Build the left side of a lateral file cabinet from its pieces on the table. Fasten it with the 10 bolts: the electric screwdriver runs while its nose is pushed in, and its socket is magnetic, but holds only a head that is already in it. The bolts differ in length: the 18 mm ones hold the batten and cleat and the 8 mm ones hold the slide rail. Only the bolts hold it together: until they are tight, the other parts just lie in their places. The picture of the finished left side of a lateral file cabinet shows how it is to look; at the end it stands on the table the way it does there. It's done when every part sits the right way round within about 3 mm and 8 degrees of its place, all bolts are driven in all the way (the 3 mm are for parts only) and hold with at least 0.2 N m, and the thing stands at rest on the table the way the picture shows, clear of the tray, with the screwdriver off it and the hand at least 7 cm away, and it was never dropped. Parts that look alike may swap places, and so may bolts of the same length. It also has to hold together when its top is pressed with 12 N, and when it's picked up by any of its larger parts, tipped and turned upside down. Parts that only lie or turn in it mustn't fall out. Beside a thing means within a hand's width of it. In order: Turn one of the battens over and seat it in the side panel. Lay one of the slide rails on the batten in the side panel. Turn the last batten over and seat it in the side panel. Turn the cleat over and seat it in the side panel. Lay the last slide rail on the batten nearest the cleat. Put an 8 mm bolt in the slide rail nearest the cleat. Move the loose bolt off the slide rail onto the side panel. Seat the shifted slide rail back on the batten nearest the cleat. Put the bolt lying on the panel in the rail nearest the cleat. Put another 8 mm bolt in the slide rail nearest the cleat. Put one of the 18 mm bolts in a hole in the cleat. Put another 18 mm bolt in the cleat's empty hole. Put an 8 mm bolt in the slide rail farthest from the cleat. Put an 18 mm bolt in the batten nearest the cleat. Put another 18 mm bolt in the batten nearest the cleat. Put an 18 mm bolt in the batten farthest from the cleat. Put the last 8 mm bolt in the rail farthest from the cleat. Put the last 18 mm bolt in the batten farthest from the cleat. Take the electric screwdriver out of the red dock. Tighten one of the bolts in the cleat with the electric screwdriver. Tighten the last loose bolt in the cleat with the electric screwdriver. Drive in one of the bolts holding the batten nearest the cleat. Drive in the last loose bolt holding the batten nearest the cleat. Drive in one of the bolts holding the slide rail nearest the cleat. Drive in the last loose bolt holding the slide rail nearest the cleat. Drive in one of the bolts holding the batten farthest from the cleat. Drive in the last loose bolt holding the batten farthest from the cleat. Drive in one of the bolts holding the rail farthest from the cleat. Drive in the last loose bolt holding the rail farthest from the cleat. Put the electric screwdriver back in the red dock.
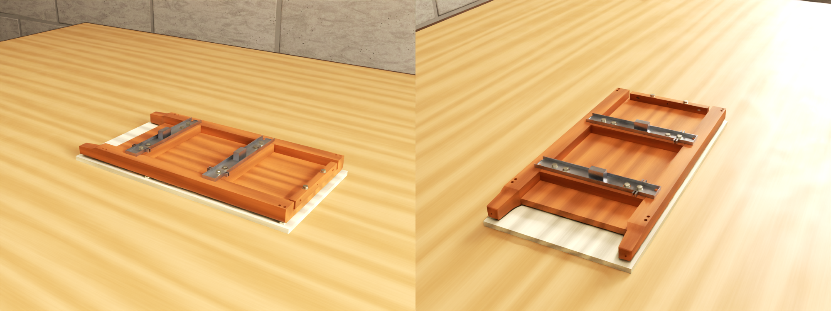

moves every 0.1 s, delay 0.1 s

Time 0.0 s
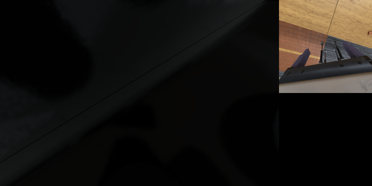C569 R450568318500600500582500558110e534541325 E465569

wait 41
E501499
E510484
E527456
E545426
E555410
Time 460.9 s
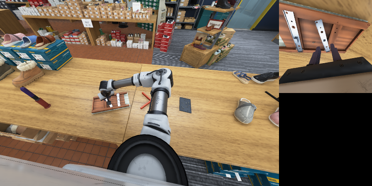C550 R431662370474593527421496439033e530576335 E509550

R500506500
hold
hold
hold
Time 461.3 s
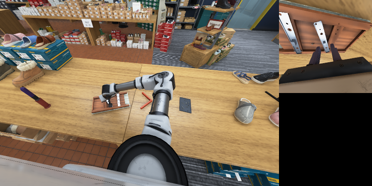C550 R431664370469589533421495439033e532579334 E509550

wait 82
R500500500498500498500
R500500499495500495500
R500500500490500490500
R500500500485499485500
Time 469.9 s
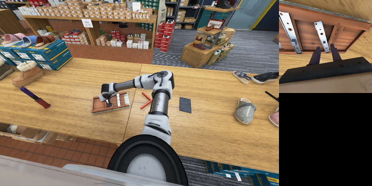C550 R431664369471591530421495439033e530578335 E509550

R499500500483499482500
R500500499483499483489
R500500499486499487500
R501500499491500492500
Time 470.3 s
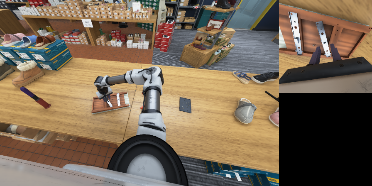C550 R431665369493599509421500439033e516576338 E509550

R500500500496500496500
R500500500
hold
hold
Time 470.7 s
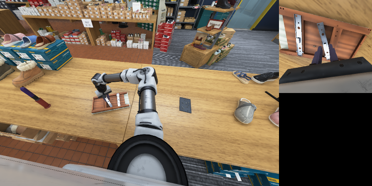C550 R431664369500600500421500438022e511576339 E509550

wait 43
R500501500
R500503500
R500505500
R500508500
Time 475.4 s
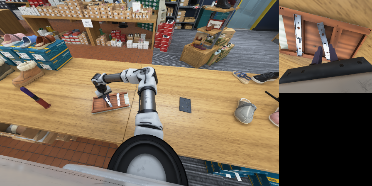C550 R431665369500600500421501438022e511577339 E509550

R500509500
R500508500
R500505500
hold
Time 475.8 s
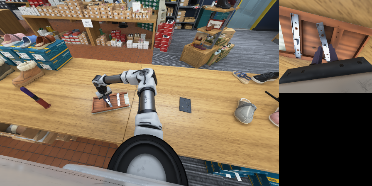C550 R431668369500600500421500438022e510578339 E509550

hold
R500499500500500500478
hold
R500500500
hold
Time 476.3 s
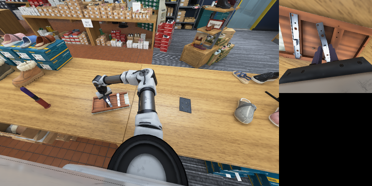C550 R431669369500600500421500438022e510579339 E509550

hold
hold
hold
hold
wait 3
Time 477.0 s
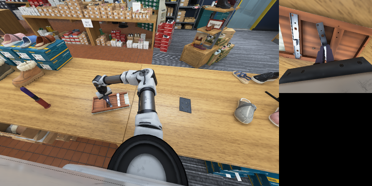C550 R431669369500600500421500438007e510579339 E509550

hold
hold
hold
hold
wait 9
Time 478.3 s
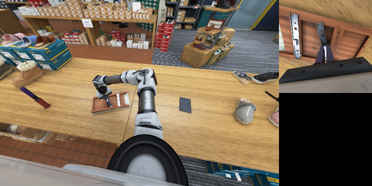C550 R431669369500600500421500438007e510579339 E509550

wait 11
R500500500
R500498500
R500494500
R498490500500504500500
R496488499500508500500
